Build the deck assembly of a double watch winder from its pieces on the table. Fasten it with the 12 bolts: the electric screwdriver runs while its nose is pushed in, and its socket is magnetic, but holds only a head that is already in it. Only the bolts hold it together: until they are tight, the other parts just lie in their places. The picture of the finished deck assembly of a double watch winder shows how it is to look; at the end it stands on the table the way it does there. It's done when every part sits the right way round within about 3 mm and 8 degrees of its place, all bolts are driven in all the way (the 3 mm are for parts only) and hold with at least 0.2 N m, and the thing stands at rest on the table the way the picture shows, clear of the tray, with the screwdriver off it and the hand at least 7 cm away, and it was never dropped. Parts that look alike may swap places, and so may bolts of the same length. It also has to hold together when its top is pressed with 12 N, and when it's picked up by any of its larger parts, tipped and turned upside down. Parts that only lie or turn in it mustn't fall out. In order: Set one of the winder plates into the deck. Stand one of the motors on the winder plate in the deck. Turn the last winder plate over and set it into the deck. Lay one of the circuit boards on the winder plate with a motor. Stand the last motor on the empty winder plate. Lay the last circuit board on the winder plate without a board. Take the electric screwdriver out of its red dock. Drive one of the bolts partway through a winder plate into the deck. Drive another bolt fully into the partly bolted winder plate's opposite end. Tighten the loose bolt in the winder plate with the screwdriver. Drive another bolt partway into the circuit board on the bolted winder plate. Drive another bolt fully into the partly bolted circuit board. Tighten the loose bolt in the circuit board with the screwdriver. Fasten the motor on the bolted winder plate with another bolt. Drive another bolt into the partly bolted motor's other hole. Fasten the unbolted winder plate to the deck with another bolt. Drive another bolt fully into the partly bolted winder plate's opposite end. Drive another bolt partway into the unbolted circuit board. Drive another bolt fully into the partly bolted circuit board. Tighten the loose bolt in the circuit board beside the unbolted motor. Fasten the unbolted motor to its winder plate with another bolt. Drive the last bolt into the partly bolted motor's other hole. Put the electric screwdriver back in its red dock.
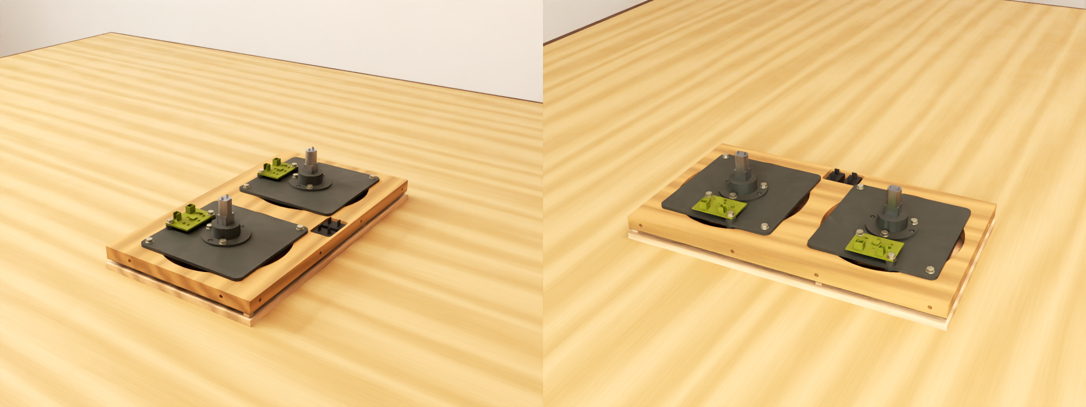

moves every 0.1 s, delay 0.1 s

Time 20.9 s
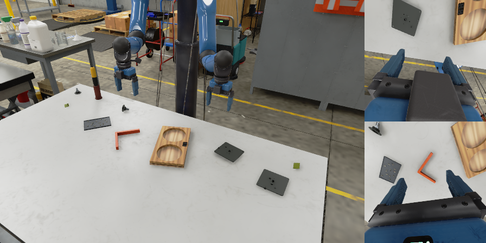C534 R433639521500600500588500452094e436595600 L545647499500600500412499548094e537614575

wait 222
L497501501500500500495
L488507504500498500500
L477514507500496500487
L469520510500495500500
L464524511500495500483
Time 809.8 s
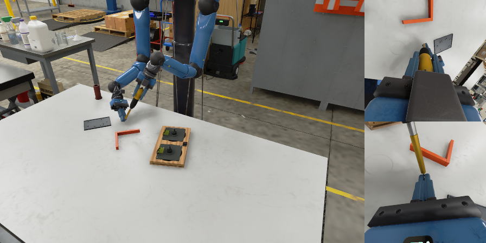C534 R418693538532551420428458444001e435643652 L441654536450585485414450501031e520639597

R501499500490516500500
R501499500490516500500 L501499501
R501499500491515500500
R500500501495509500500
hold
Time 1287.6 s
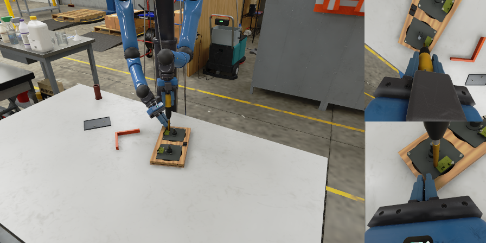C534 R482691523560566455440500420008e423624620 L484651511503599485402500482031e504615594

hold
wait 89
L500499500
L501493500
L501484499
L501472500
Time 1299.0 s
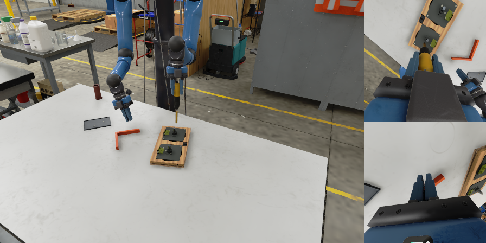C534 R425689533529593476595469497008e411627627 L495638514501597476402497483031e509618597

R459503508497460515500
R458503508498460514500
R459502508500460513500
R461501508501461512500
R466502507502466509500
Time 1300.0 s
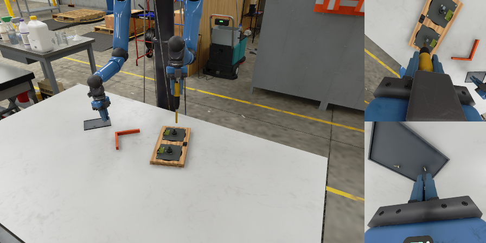C534 R391693540509599496544500590008e404624620 L495638514501597476402497483031e509618597

hold
hold
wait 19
R500501501
R499504502
R499506502
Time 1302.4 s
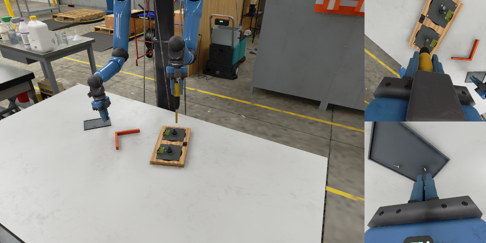C534 R392694540509599495544500590008e404625620 L495638514501597476402497483031e509618597

R499506502
R500506501
R500505500
R500504500
R500503500
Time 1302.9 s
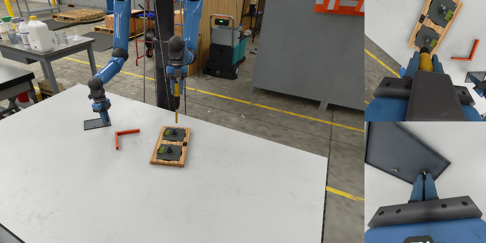C534 R391697540509599495544500590008e404624620 L495638514501597476402497483031e509618597

R500502500
R500501500
R500501501
hold
R500500501500500500492
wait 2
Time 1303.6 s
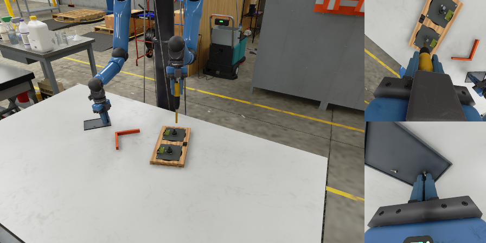C534 R391698540509599495544500590007e404624620 L495638514501597476402497483031e509618597

hold
hold
hold
hold
hold
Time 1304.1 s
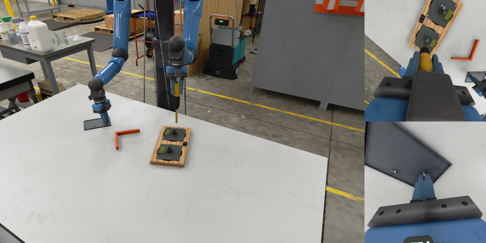C534 R391698540509599495544500590002e404624620 L495638514501597476402497483031e509618597

hold
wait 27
R500495500501502499500 L494499504500501502500
R502485501502507498500 L482501510500503505500
R505481502503516496500 L469502517501505508500
R509487504505529492500 L460502522502507511500
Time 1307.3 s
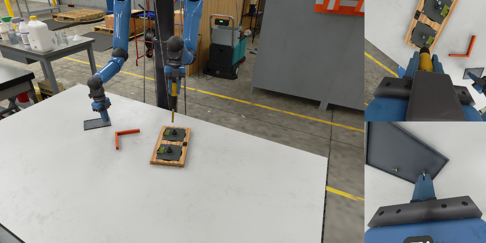C534 R392693540512599497555496584002e404625620 L488639518493597477401490487031e508620600

R511492504507537489500 L455503524502507513500
R512495505509540488500 L454504524502507513500
R513496505511540488500 L454504525502507513500
R514496505513540489500 L454503525502507513500
R513496505514540489500 L455503525502508513500
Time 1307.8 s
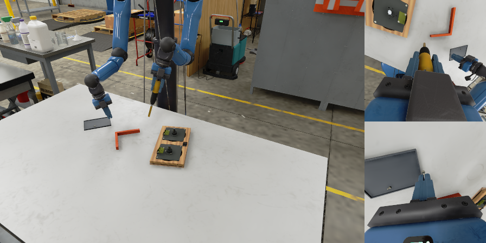C534 R399690543531595499593470521002e403625620 L462641531467593483406467499030e506623608

R512497505514539489500 L455504526502508513500
R512498505516538489500 L459505523501506512500
R512499504518538489500 L467510518501504509500
R512500504519537489500 L477513511501503505500
R512502504520537489500 L486513505
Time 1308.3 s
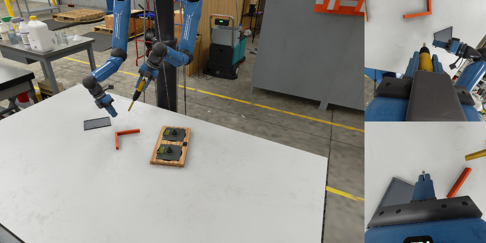C534 R406690545549587499572458445002e401625621 L442646541450586490413451507031e505625614

R512503504521536489500 L492510502
R512503505522535489500 L495507502500500501500
R512503505523534489500 L496505501
R512503505523532489500 L497505501
R510503504520527490500 L498504501
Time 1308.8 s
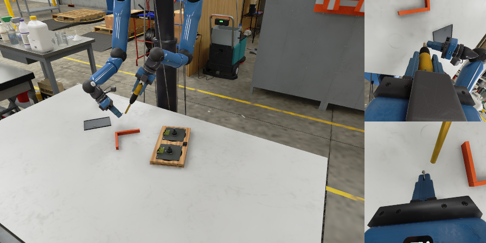C534 R412691547563577496518480404002e401625622 L439650542449586490414450507031e504625615

R507503502515520493500 L498502501
R504502501509512496500 L498501500
R502501501504505498500 L499501500
L500501500
hold
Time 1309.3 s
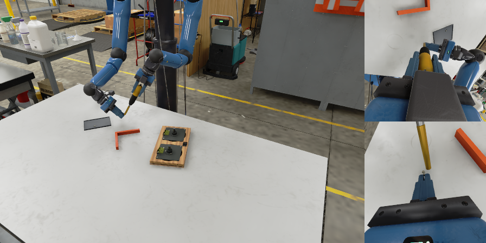C534 R415693548569572494491500400002e401625623 L438652542449586490414450508031e504625616

hold
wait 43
L500499501
L500498506
L500498511
L500499509
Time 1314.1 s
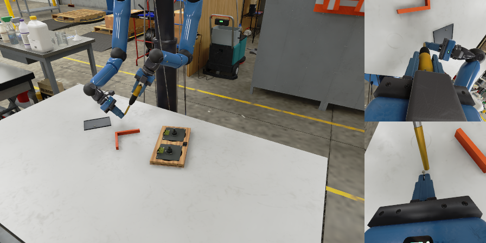C534 R415693548569572494491500400002e401625623 L438652544449586490414450508031e505626616

R499499501 L499501504
R499499500
L499501500
L499500501
L500500502
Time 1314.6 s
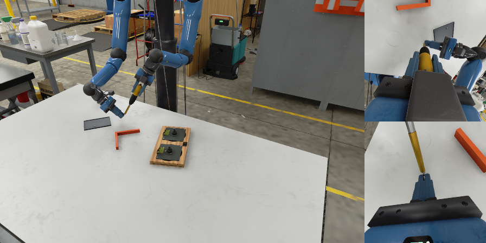C534 R414693548569572494491500400002e401625623 L438653545449586490414450508031e505626618

L501500501
L502500500
L501500498
L499500497
L498499498
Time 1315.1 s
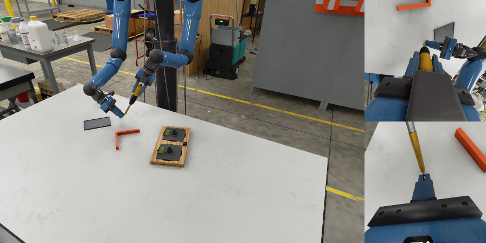C534 R415693548569572494491500400002e401625623 L438653545449586490414450508031e505626618

L497498501
L497499503
L499500504
L501501503
L501501501
